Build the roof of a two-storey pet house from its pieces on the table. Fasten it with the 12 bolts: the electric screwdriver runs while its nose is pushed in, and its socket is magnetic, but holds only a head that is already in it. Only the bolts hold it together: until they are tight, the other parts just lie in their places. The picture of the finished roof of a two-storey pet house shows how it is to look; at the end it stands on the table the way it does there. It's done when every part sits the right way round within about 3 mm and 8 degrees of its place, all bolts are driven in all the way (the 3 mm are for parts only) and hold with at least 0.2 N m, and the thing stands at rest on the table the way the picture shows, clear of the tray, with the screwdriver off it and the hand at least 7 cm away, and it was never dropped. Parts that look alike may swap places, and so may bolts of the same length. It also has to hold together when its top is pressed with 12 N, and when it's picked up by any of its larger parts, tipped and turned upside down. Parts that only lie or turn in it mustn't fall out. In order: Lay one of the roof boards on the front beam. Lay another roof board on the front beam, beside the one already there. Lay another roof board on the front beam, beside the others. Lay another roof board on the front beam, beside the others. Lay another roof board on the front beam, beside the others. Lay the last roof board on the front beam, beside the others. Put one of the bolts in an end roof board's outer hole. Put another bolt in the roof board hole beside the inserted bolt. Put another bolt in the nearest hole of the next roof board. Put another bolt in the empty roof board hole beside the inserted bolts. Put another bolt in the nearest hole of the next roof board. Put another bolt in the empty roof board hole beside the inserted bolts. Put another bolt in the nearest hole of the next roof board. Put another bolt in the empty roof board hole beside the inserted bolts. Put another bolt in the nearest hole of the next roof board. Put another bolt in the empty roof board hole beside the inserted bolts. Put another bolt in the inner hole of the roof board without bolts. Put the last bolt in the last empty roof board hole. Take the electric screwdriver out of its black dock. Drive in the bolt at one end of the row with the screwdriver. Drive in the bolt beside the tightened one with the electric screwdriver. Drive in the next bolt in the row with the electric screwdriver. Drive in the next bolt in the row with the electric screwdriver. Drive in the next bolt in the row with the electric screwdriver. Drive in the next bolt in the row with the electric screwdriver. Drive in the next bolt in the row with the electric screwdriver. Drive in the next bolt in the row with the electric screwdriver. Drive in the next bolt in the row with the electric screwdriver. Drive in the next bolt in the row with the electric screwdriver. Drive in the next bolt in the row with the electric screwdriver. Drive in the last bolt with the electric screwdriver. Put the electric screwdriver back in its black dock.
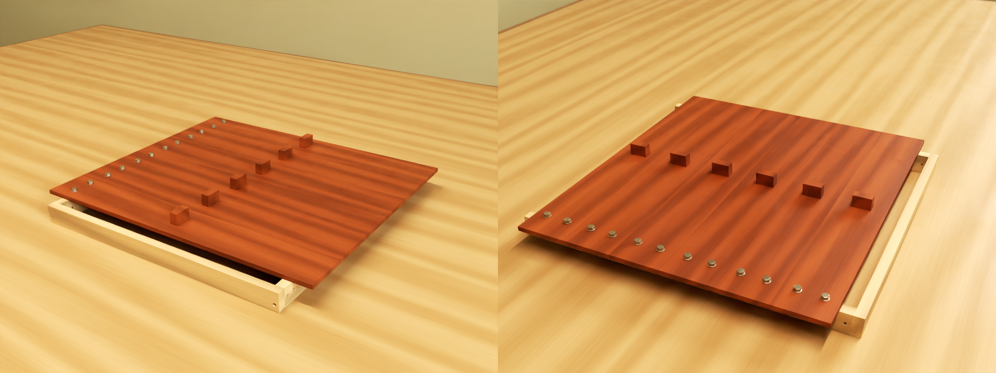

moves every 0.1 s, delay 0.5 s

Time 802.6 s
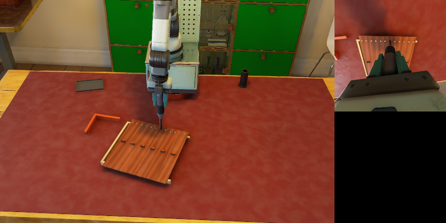C540 R491736543499600499599501486034e497605581

hold
R499504500
hold
hold
R500504501
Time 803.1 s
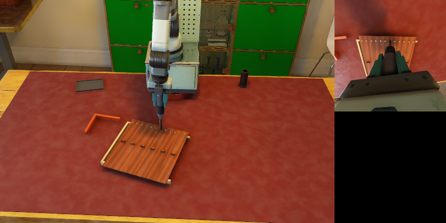C540 R491736543499600500599501486034e498605581

hold
R500505501
hold
hold
hold
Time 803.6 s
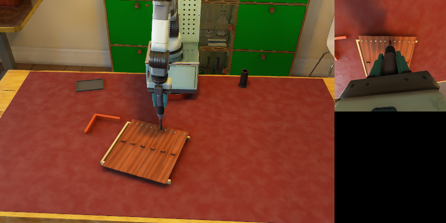C540 R491736543500600500599500486034e497605581

hold
hold
hold
hold
hold
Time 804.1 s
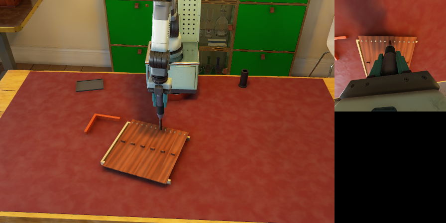C540 R491736543500600499599500486034e497605581

hold
R500504500
hold
hold
hold
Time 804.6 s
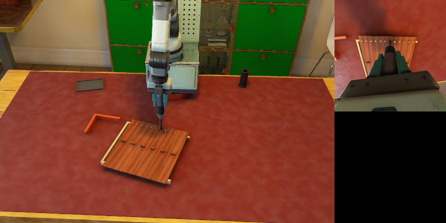C540 R491736543499600499599500486034e497605581

hold
hold
hold
hold
hold
